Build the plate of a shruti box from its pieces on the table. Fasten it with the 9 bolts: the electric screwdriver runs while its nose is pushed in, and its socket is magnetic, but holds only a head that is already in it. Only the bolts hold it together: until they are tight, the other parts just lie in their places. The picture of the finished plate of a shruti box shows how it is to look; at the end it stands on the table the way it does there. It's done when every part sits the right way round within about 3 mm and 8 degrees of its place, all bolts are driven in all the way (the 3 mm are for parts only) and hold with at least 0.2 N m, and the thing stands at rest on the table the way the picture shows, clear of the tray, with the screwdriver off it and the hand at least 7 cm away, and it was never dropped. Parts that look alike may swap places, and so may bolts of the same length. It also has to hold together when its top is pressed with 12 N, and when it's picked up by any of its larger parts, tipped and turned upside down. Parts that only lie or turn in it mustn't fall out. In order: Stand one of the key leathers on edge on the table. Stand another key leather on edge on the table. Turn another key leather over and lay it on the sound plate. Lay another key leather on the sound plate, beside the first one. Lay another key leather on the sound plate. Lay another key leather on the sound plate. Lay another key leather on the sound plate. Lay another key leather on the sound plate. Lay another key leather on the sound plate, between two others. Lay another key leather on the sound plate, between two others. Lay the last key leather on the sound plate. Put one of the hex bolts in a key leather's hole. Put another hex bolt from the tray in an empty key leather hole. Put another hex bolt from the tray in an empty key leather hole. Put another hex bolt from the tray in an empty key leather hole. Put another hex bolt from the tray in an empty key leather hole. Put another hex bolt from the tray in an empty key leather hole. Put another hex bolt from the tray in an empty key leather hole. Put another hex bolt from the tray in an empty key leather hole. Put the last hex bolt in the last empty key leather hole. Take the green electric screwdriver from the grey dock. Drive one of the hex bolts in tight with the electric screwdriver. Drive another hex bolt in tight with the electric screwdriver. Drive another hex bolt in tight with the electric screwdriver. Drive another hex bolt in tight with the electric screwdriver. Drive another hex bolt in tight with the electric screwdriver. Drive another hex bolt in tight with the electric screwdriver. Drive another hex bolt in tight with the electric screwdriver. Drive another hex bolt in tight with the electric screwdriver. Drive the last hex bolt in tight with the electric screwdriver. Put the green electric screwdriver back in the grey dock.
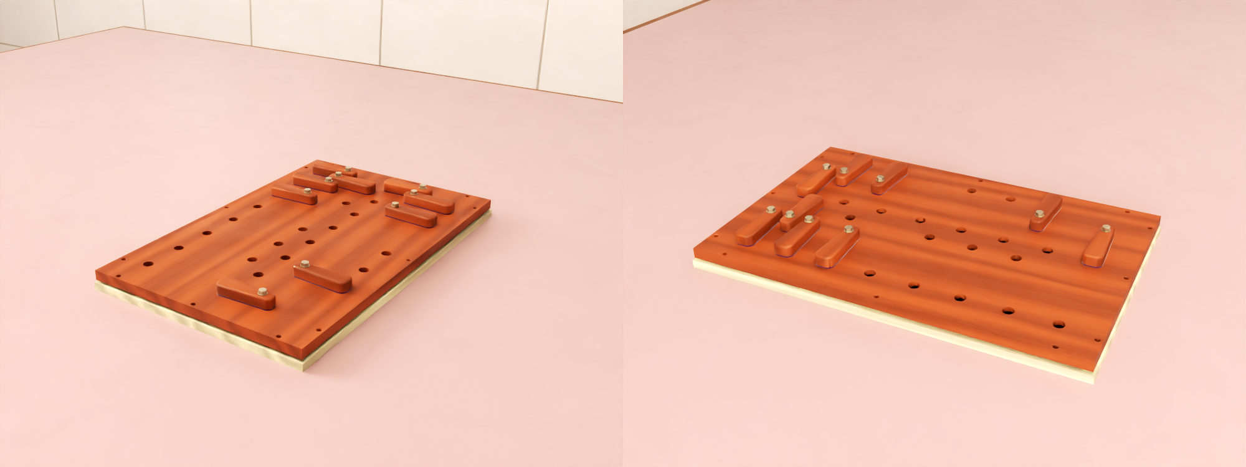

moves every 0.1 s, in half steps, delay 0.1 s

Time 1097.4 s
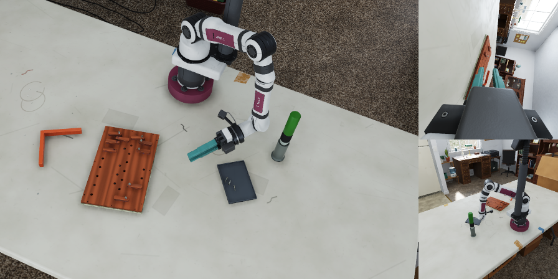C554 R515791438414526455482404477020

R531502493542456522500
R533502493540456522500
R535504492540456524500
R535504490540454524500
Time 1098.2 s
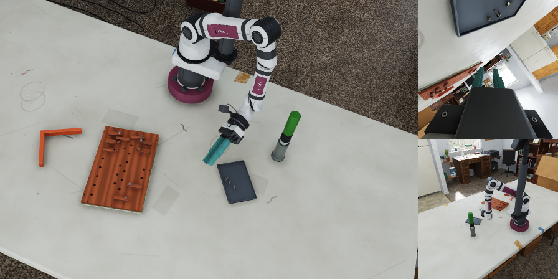C554 R530793435444537426545438435020

R541510491533452529500
R541512491533452529500
R541516491531452529500
R541520493529452532500
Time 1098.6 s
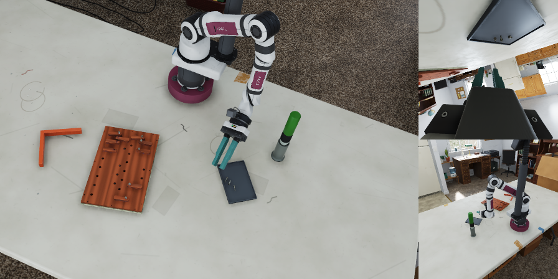C554 R539796433462545420576467445020

R540528496525452530500
R536536496523456529500
R526540498518470521500
R514536498512484512500
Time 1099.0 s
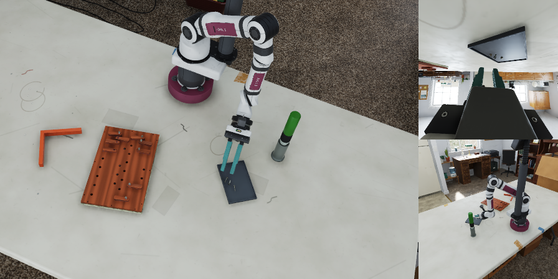C554 R547802433476552418594492467020

R506524499
R500510500502498500500
hold
hold
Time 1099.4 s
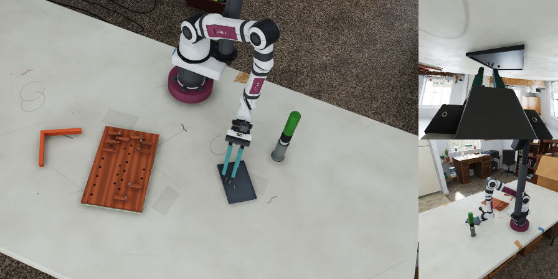C554 R548807432479555420596499473020

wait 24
R500500500500500500490
R502502500
R502506500
R500510498
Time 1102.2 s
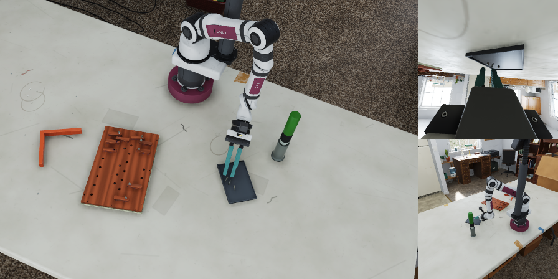C554 R549807432479556420596498473010

R500512498
R500510500
R500510500
R500508500
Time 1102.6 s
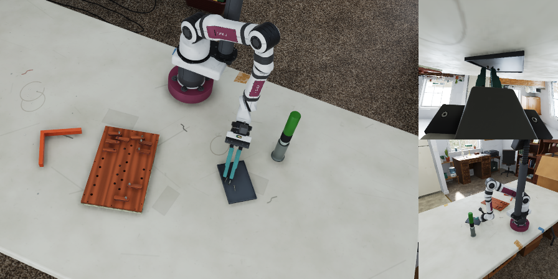C554 R548809432479555420596498473010

R498506500
R500504500
hold
R500502500
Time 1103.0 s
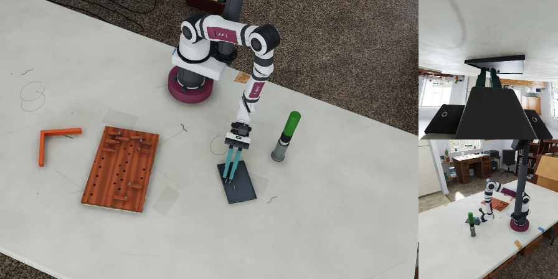C554 R548810432479555420596498473010

R500502500500500500490
hold
hold
hold
hold
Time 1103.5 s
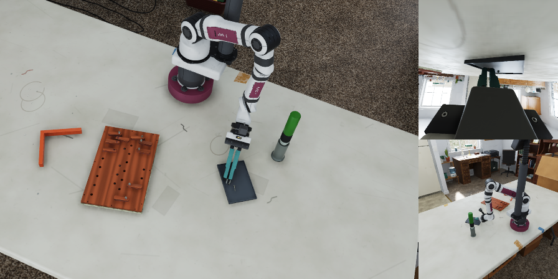C554 R548810432479555419596499473005

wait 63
R498490500
R494472501502502498500
R476454504507506491500
R454442505516510483500
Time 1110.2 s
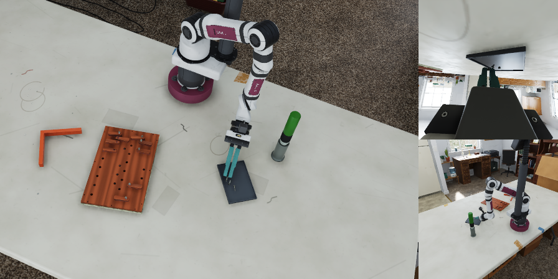C554 R547807432479556420596497473005

R429448510525514478500
R409460515530520473500
R398470519532524471500
R394478523532526471500
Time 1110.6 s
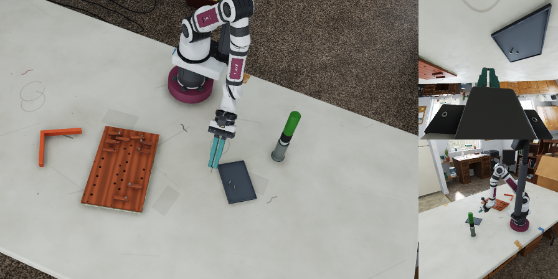C554 R532797435483573434591486461005

R395484527532526471500
R397488529529526469500
R404492530532522471500
R411496529532516471500
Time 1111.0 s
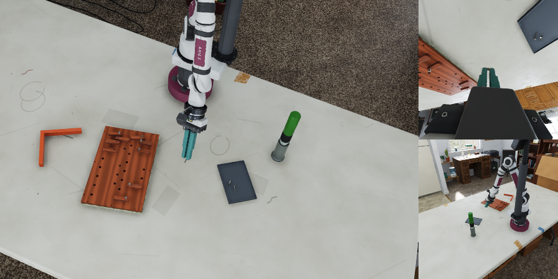C554 R511793440492589455578478442005

R414498530530514471500
R407500536528514471500
R401498540528512473500
R403496540528506475500
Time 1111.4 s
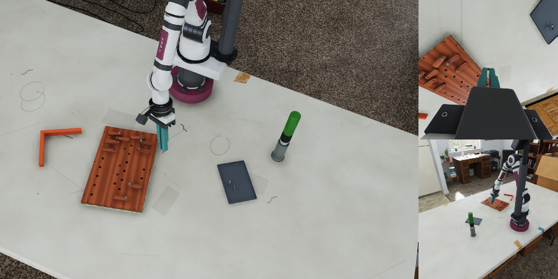C554 R492791447510596474567474430005

R405496540529500477500
R406498542531496477500
R406506544533490478500
R408516545533484478500
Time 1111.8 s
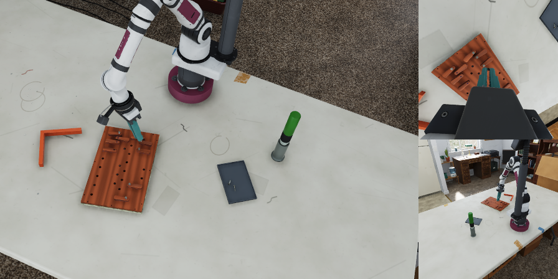C554 R473790456528596494563477426005

R418534542531480481500
R435548535528482485500
R461548521519488491500
R485540509510494496500
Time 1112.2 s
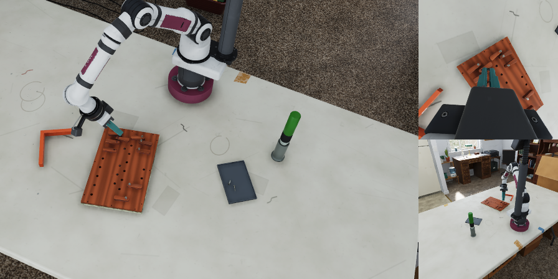C554 R458795463539590516569483429005

R496524503
hold
R500502498500500500500
hold
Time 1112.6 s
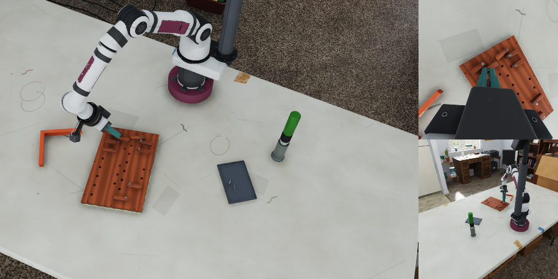C554 R456801465540589521570485430005

hold
hold
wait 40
R500500500502502500500
R498502502505512503500
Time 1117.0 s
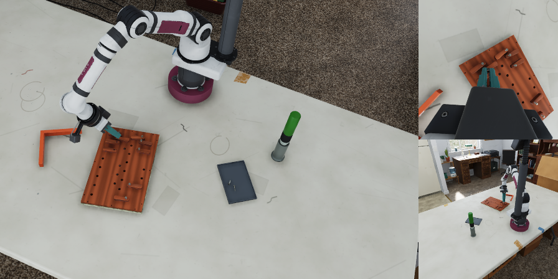C554 R456801464541589521570485430005

R498502502509522507500
R498502502511528508500
R498504500511528508500
R496504501511528508500
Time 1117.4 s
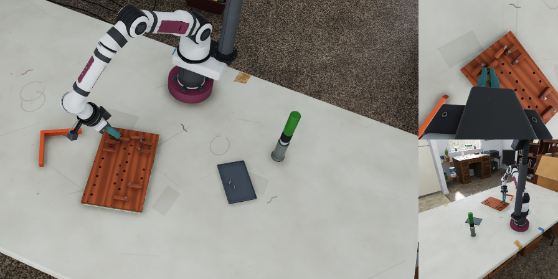C554 R456801465540589521558493419005

R496504501510524509500
R498504502
hold
R500502500500500500500
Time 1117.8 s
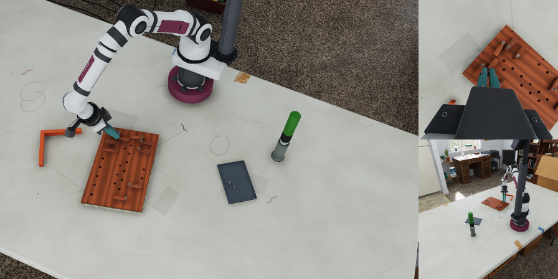C554 R455802465539590520547500412005

hold
R500502500
R500502500
hold
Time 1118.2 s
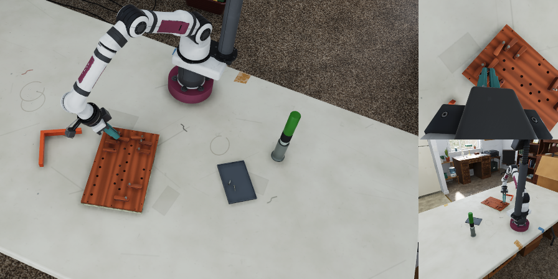C554 R455803465539590520547500412005

R502502500
R500504500
R500504500
hold
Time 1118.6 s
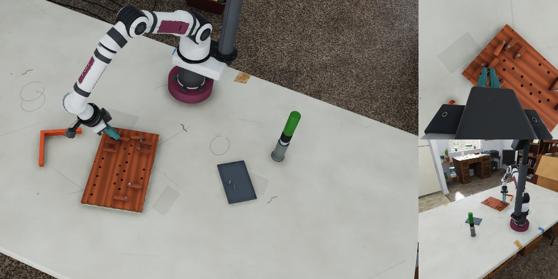C554 R455803465539590520547500412005

hold
hold
hold
hold
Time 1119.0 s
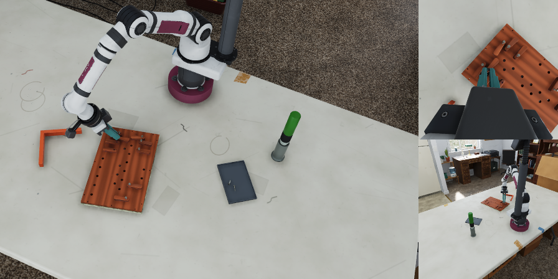C554 R455803465539590520547499412005

hold
hold
R500502500
R500504500
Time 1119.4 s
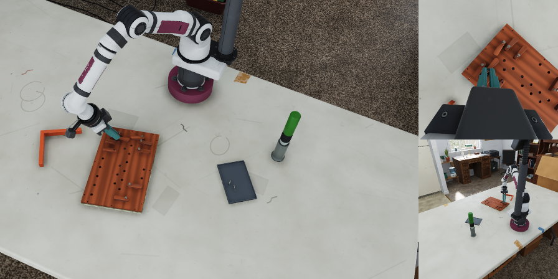C554 R455803465539590520547499412005

R498506500
R498506500
R500506500
hold
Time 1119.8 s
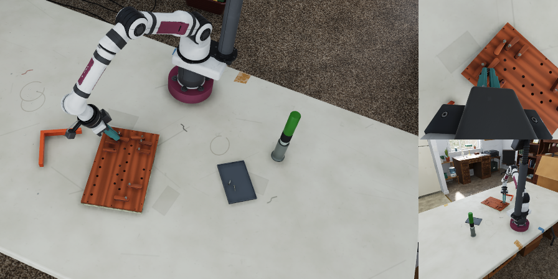C554 R455805465539590520547499412005

R500502500
R500504500
R500504500500500500514
R500504500500500500505
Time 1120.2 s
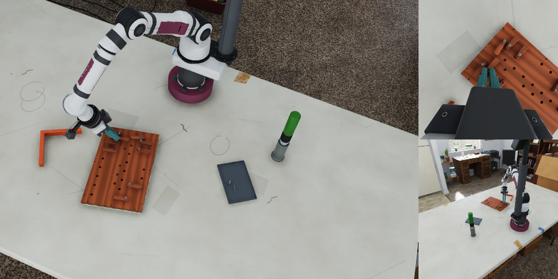C554 R455805465539590520547499412005

hold
hold
hold
hold
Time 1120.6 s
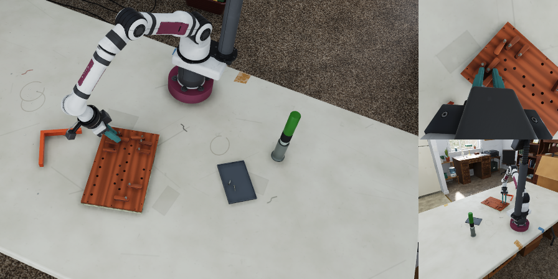C554 R455805465539590521548499412019

hold
hold
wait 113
R500492500
R502478500
